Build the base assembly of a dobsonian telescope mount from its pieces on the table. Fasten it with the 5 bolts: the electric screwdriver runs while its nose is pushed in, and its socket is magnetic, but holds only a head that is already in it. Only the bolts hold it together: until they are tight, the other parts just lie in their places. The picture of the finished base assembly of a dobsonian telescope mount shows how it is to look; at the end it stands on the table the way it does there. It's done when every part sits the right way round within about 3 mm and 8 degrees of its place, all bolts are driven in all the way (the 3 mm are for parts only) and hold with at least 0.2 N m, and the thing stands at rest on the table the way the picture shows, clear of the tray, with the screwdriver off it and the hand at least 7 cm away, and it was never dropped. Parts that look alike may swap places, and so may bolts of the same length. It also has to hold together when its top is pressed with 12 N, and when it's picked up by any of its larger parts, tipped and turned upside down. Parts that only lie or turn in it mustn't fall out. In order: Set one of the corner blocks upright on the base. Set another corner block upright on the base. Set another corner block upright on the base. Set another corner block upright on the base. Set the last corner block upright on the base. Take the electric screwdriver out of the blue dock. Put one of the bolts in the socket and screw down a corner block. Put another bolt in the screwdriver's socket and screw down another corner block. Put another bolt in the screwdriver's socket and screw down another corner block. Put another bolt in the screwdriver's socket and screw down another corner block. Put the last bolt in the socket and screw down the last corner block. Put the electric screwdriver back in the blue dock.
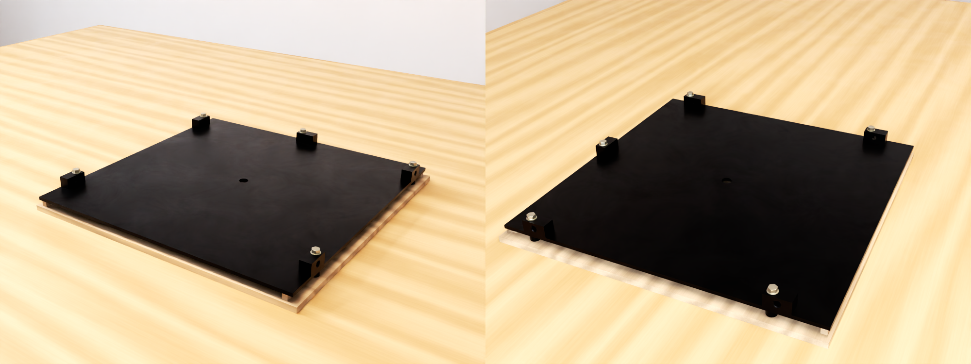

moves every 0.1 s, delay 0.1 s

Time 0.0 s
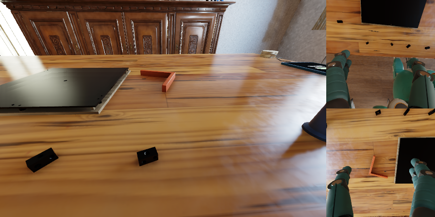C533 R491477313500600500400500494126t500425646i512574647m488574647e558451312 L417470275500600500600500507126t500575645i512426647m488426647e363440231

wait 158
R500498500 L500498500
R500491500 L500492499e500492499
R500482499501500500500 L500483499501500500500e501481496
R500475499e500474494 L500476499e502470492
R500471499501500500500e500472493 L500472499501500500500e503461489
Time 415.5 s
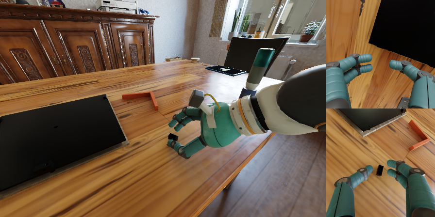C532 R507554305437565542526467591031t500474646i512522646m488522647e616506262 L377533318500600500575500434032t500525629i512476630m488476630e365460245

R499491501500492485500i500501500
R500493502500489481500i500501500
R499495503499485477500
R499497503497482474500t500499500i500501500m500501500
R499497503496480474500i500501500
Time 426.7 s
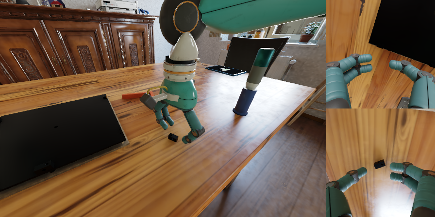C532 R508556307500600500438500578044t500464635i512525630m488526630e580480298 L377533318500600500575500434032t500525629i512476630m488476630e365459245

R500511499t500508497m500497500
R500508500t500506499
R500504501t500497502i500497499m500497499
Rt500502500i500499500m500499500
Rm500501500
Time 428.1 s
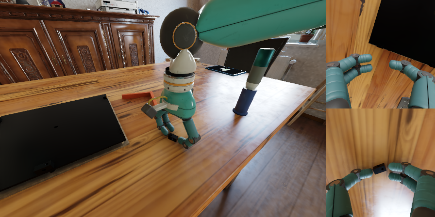C532 R507560307500600500437500578030t500476630i512523631m488523630e579483298 L377533318500600500575500434032t500525629i512476630m488476630e365459245

Rt500502498i500498499m500498499
Rt500501498i500499498
hold
Ri500498500m500499500
Rt500502500i500498500m500498500
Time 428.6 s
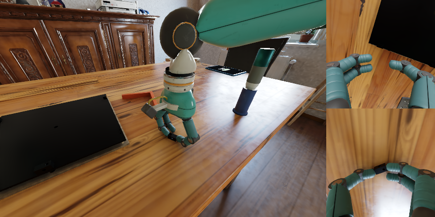C532 R507560307500600500438500578020t500481628i512519630m488518630e579483298 L377533318500600500575500434032t500525629i512476630m488476630e365459245

hold
hold
Ri500497499m500499500
Rt500502499m500499500
hold
Rm500499500
hold
hold
Ri500496499
hold
Rt500503499
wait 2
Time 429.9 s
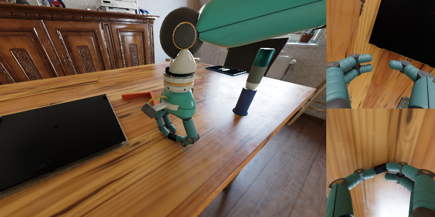C532 R507560307500600500437500578017t500482629i512518630m488516630e579483298 L377533318500600500575500434032t500525629i512476630m488476630e365459245

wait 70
R500499500
R500496500
R499492500500499500500m500499500
R499487500500497500500
R497483501500493500500
R492482501500485500500i500495498
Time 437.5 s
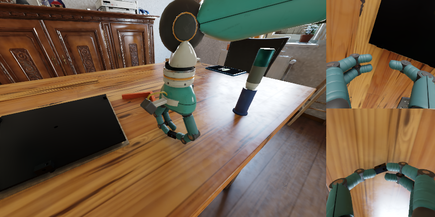C532 R507557307500600500436500577017t500482629i512518631m488515630e579481298 L377533318500600500575500434032t500525629i512476630m488476630e365459245

R487485500500476500500
R483489500500467500500
R480492501500461500500e480490505
R478493501500458500500
R479495501500458500500
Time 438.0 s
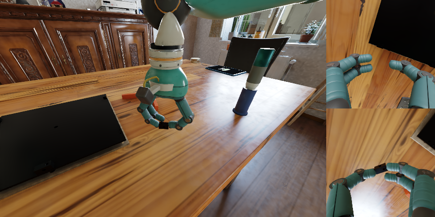C532 R500550307500600500407500536017t500482629i512518631m488515629e573476301 L377533318500600500575500434032t500525629i512476630m488476630e365459245

R479497501500457500500
R479497501500457500500
R478497500500457500500
R478498500500457500500e478495501
R479499501501457500500
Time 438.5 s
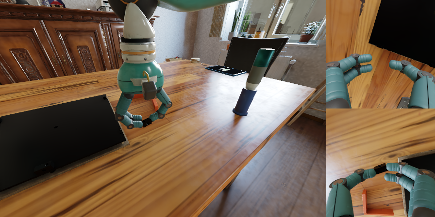C532 R488548308500600500409500458017t500482629i512518631m488515629e561474302 L377533318500600500575500434032t500525629i512476630m488476630e365460245

R479500502501457500500
R479501501500457500500
R479501501500457500500
R479503501500458501500e479499497
R482504500500463501500
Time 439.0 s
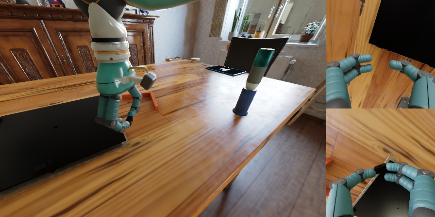C532 R476548309501600500469500405017t500482629i512518631m488515629e549473302 L377533318500600500575500434032t500525629i512476630m488476630e365460245

R485505500500470500500
R489505500500478500500
R494504501501487500500
R498503501501494500500
hold
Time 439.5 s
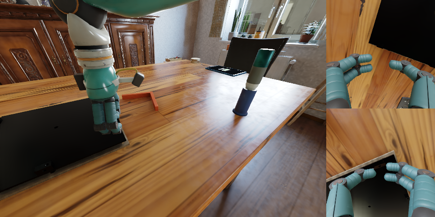C532 R469550309500600500518500402017t500482629i512518631m488515629e541475300 L377533318500600500575500434032t500525629i512476630m488476630e365460245

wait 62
Rt500502499
hold
hold
hold
hold
hold
hold
hold
hold
hold
hold
hold
hold
hold
hold
hold
hold
hold
hold
hold
hold
hold
hold
hold
hold
hold
hold
hold
hold
hold
hold
hold
hold
hold
hold
hold
hold
hold
hold
hold
hold
hold
hold
hold
hold
hold
hold
hold
hold
R500501499
R500504499
R500507499
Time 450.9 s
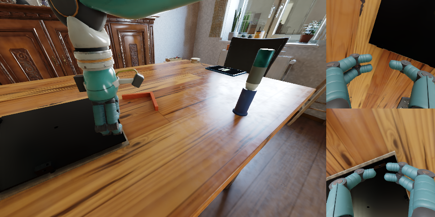C532 R469551309500600501520501402017t500482629i512518631m488515629e541475300 L377533318500600500575500434032t500525629i512476630m488476630e365460245

R500510499
R500511498
R500509499
R500506500
R500504500
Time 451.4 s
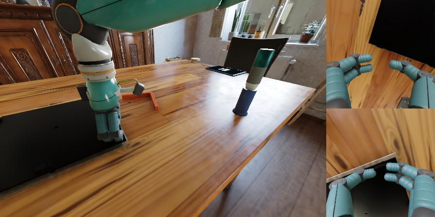C532 R469556308500600501520500402017t500482629i512518631m488515629e541478300 L377533318500600500575500434032t500525629i512476630m488476630e365460245

hold
hold
hold
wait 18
R501500501
hold
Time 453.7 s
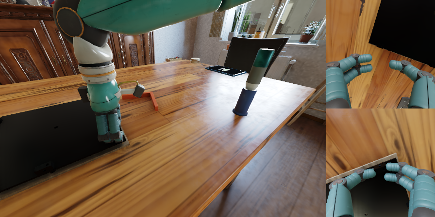C532 R469557308500600501520501402017t500482629i512518630m488515629e541478299 L377533318500600500575500434032t500525629i512476630m488476630e365460245

hold
hold
hold
hold
hold
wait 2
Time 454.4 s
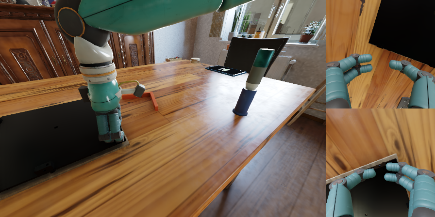C532 R470557309500600501520500402017t500482629i512518630m488515629e541478299 L377533318500600500575500434032t500525629i512476630m488476630e365460245

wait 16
Rt500501500i500498499
Rt500499500i500501500
Rt500498500i500502500m500502500
Rt500497500i500503500m500503500
Rt500496500i500504500m500505500
Rt500495500i500505500m500507500
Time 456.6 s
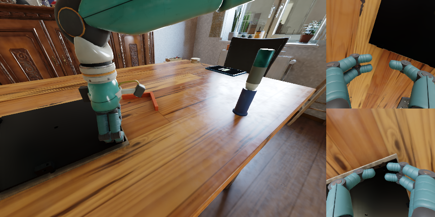C532 R470557309500600501520501402020t500481629i512520631m488515630e541478299 L377533318500600500575500434032t500525629i512476630m488476630e365460245

Ri500503500m500506501
hold
Rm500502501
hold
Rm500501500
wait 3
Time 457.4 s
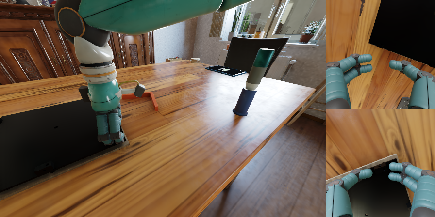C532 R470557309500600501520501402032t500475629i512524631m488524630e541478299 L377533318500600500575500434032t500525629i512476630m488476630e365460245

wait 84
R500497500
R501493500t500497500i500503500m500503500
R504485499
R508478498t500497500m500503500
R517471496t500495501i500504500m500505500e520479507
R526466493499500500500t500497501i500502500m500502500
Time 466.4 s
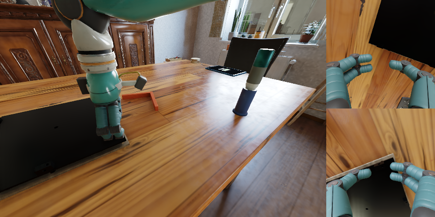C532 R471550308500600501520501402037t500473629i512527631m488526631e544475301 L377533318500600500575500434032t500525629i512476630m488476630e365460245

R534463493t500494502i500506502m500506502
R539463494t500498500i500502500m500502500
R541464496t500495504i500508506m500507506
R542465499t500495505i500505505m500505505e542476496
R541467504t500492510i500505508m500505508
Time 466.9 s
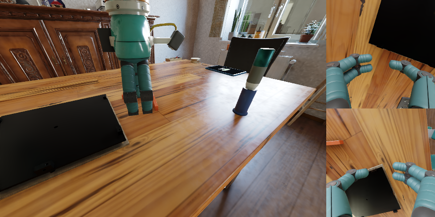C532 R488532305500600501520501402047t500467630i512531632m488531632e564462303 L377533318500600500575500434032t500525629i512476630m488476630e365460245

R540470508t500496505i500502502m500502502
R539472511t500494508i500507509m500507509
R537473514t500499502i500502501m500502501
R536475518t500494504i500506505m500508506
R535478521t500499500i500501501m500501501e527486487
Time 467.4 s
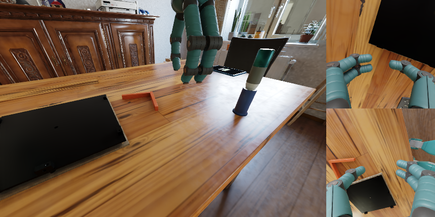C532 R512514309500600500520500402067t500457643i512542643m488542643e586452297 L377533318500600500575500434032t500525629i512476630m488476630e365460245

R534480525t500492503i500509504m500508504
R534481528
R535484529
R538489528
R542493523
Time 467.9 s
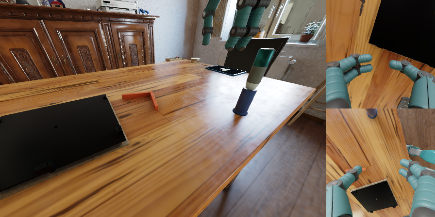C532 R531503322500600500520500402084t500449646i512550647m488550647e599447290 L377533318500600500575500434032t500525629i512476630m488476630e365459245

R546495520e522497484
R548497517
R549498515
R547499514
R540498512
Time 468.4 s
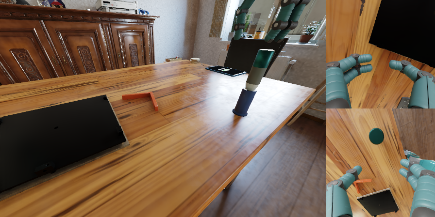C532 R557501333500600499520499402084t500449646i512551647m488550647e610447281 L377533318500600500575500434032t500525629i512476630m488476630e365460245

R529499509
R518499506
R509500503
hold
R500500500
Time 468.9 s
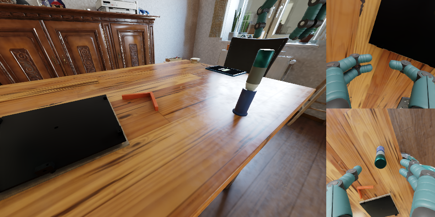C532 R571500337500600500520500402084t500449646i512551647m488550647e615448277 L377533318500600500575500434032t500525629i512476630m488476630e365460245

hold
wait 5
Rt500495501i500504501m500505501
Rt500489502i500512502m500513502
Rt500480500i500519500m500519500
Rt500483499i500514500m500513500
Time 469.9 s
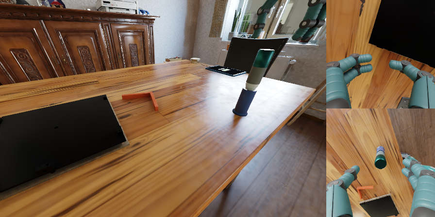C532 R571500337500600500520500402101t500441647i512559648m488559648e615448277 L377533318500600500575500434032t500525629i512476630m488476630e365460245

Rt500490499i500511499m500511499
Rt500493499i500506499m500506499
Rt500497499
hold
hold
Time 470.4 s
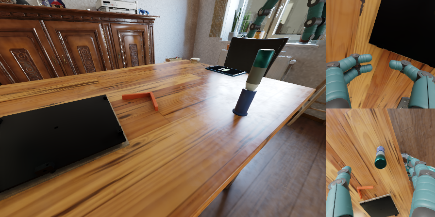C532 R571500337500600500520500402126t500425646i512573647m488573647e615448277 L377533318500600500575500434032t500525629i512476630m488476630e365460245

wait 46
R499501500t500507500i500494500m500494500
R498504500t500512500i500488500m500489500
R498510500t500512500i500489500m500489500e500500501
R497518500t500509499i500490499m500490499 Le500498501
R497525500t500507500i500490500m500490500
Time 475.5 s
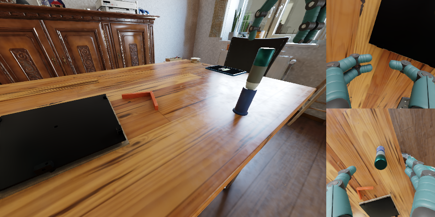C532 R570503337500600499520499402107t500437646i512562647m488562647e615447277 L377533318500600500575500434032t500525629i512476630m488476630e365459245

R497529501t500506500i500490500m500490500
R498539500t500506500i500495500m500496500
R499538500t500506500i500496500m500496500
R499534500t500500501i500497500m500497500
R500527500t500509501i500488500m500488500
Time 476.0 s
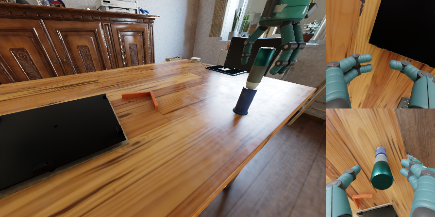C532 R569521337500600500520499402088t500447646i512551647m488552647e615453279 L377532318500600500575500434032t500525629i512476630m488476630e365458246

R500520500t500520500i500481499m500481499
R500512500t500523498i500482499m500482499
R500506500t500494499i500509500m500508500
hold
Ri500514500
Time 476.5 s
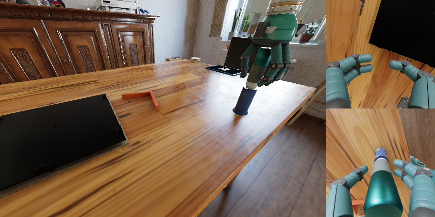C532 R569529337500600500520500402065t500458646i512540647m488540647e615457280 L377532318500600500575500434032t500525629i512476630m488476630e365458246

hold
hold
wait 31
R501503499
R501505499
R502505500
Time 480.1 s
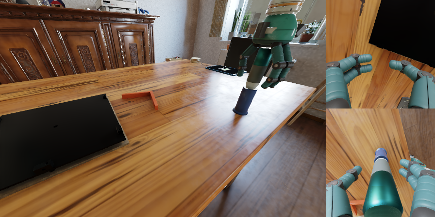C532 R569529337500600500520500402084t500449646i512550647m488549647e615458280 L377532318500600500575500434032t500525629i512476630m488476630e365458246

R501504500
R501503500
R500501500
hold
Rt500506500i500495500m500495500
Rt500513500i500488500m500489500
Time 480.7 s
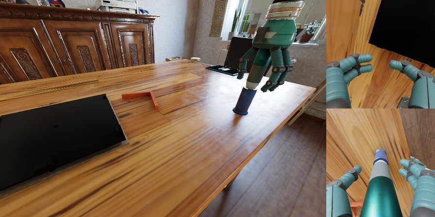C532 R570531337500600500520500402084t500449646i512550647m488549647e615458279 L377532318500600500575500434032t500525629i512476630m488476630e365458246

Ri500488500m500488500
Ri500488500m500488500
Rt500506500i500488500m500488500
Rt500511500i500488500m500488500
Rt500512500i500488500m500488500
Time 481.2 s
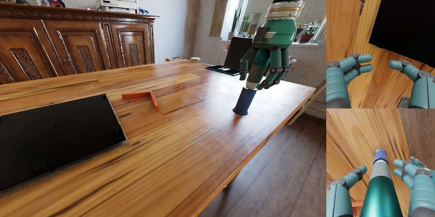C532 R570531337500600500520500402055t500462646i512534647m488534647e615458279 L377532318500600500575500434032t500525629i512476630m488476630e365458246

Rt500512500i500488500m500487500
Rt500513500i500490500m500494500
Rt500506500i500495500m500494500
Rt500505498i500496498m500495498
Rt500514494i500489495m500487495
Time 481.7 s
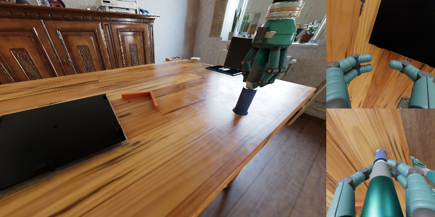C532 R570531337500600500520500402028t500476647i512521647m488522647e615458279 L377532318500600500575500434032t500525629i512476630m488476630e365458246

Rt500522490i500482493m500482493
Rt500524489i500482493m500481493
Rt500524489i500481493m500481493
Rt500524490
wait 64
R500497500
R500495500
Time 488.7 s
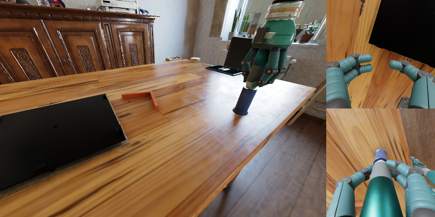C532 R570531337500600500520500402025t500478645i512519646m488519646e615458279 L377532318500600500575500434032t500525629i512476630m488476630e365458246

R500488500
R500478500
R500469500
R500463499e500483497
R499459500
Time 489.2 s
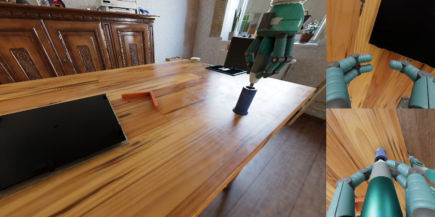C532 R570522337500600500520500402024t500478645i512519646m488519646e615455279 L377532318500600500575500434032t500525629i512476630m488476630e365458246

R500456500t500524489
R500458500
R500460500
R500470500
R500480500
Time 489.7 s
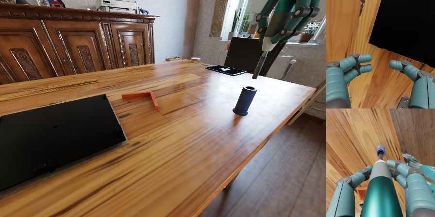C532 R570500337500600500520500402024t500478645i512519646m488519646e615447277 L377533318500600500575500434032t500525629i512476630m488476630e365458246

R499489500e498493499
hold
R500498500
hold
R500498500
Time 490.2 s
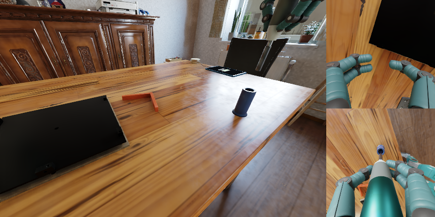C532 R570496337500600500520500402024t500478645i512519646m488519646e614446277 L377534317500600500575500434032t500525629i512476630m488476630e365459246

hold
hold
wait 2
B500500503
B500500510
B500500522
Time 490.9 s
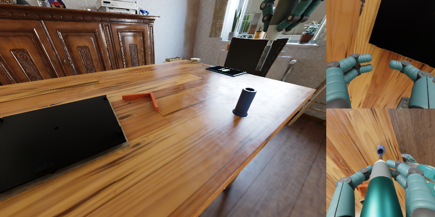C533 R569498332500600500520500402024t500478645i512519646m488519646e614448273 L377536312500600500576500434032t500525629i512476630m488476630e365461240

B500501533
B500501544
B499501553
B499501561
B500501568
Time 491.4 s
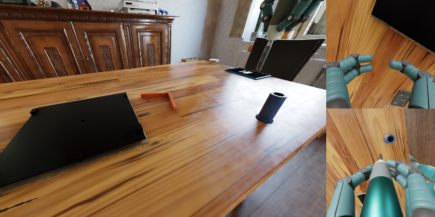C533 R565498341500600500523500403024t500478645i512519646m488519646e611448283 L373536316500600500577500436032t500525629i512476630m488476630e363461244

B500501573
B499501575
B499501577
B499501577
B500501575
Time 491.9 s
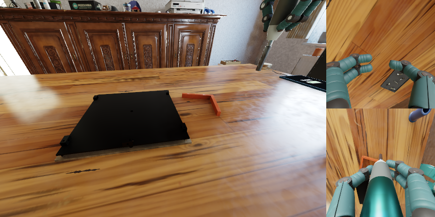C534 R566494339500600500525499403024t500478645i512519646m488519646e613443282 L375531310500600500579500438032t500525629i512476630m488476630e367457237

B500501571
B500501565
B499501558
B499501550
B500501540
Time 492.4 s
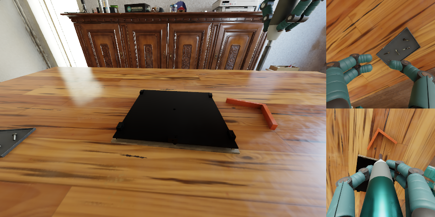C533 R567495333500600499523499403024t500478645i512519646m488519646e613445275 L375533307500600500578500437032t500525629i512476630m488476630e366458234

B500500530
B500500519
hold
hold
hold
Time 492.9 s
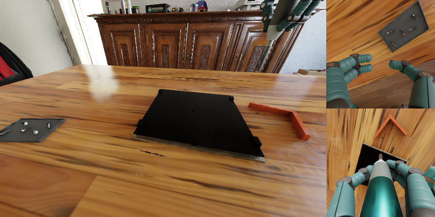C533 R572493336500600500522500402024t500478645i512519646m488519646e617442277 L379530313500600500577500436032t500525629i512476630m488476630e369456240

hold
hold
Rm500482494
hold
hold
hold
hold
hold
hold
hold
hold
hold
hold
hold
hold
hold
hold
hold
hold
hold
hold
hold
hold
hold
hold
hold
hold
hold
hold
hold
hold
hold
hold
hold
Rm500482493
hold
hold
hold
hold
hold
hold
hold
hold
hold
hold
hold
hold
hold
hold
hold
Ri500482494
hold
hold
hold
hold
hold
hold
hold
hold
hold
hold
hold
hold
hold
hold
hold
hold
hold
hold
hold
hold
hold
hold
hold
hold
hold
hold
hold
hold
hold
hold
hold
hold
hold
hold
hold
hold
hold
hold
hold
Ri500482493
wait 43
L501501500500501500500t500495500i500505500m500505500
L504505502500504500500
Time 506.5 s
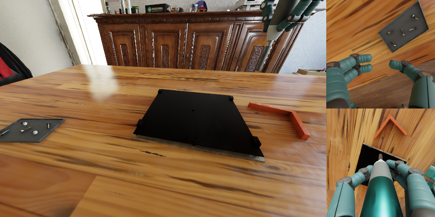C533 R572493336500600500522500402024t500478645i512519646m488519646e617442277 L379530313500600500577500436032t500525629i512476630m488476630e369456241

L510511504500509500500t500489500i500511500m500510500
L516519506500514500500t500499499i500502499m500502499
L519525508500518500500t500494496i500505497m500505497
L520529508500519500500t500490493i500509495m500509495
L518527507500517500500t500488494i500510496m500510496
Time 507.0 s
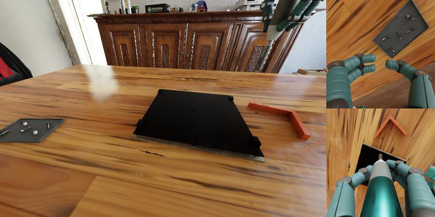C533 R572493336500600500522500402024t500478645i512519646m488519646e617442277 L385538315500600500562500422017t500518628i512483629m488484629e371460245

L512519505500512500500t500491496i500508497m500508497
L506511503500507500500t500494499i500506499m500506499
L502505501t500497501i500504500m500504500
Lt500508506i500494505m500494505
Lt500509506m500493505
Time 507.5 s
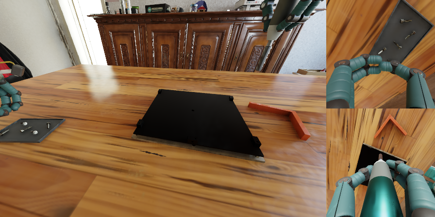C533 R572493336500600500522500402024t500478645i512519646m488519646e617442277 L391547318500600500545500411000t500505623i512494626m488494625e373466249

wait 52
Rm500483494
hold
hold
L500502500
L500504500
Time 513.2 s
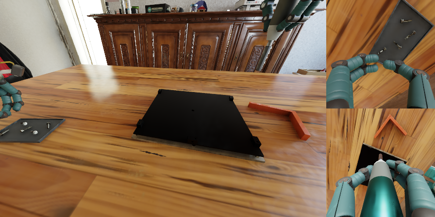C533 R572493336500600500522500402024t500478645i512519646m488519646e617442277 L391547318500600500545500411008t500513629i512488630m488488631e373466249

L500508499
L500511499
L500514500
L500516500
L501515500
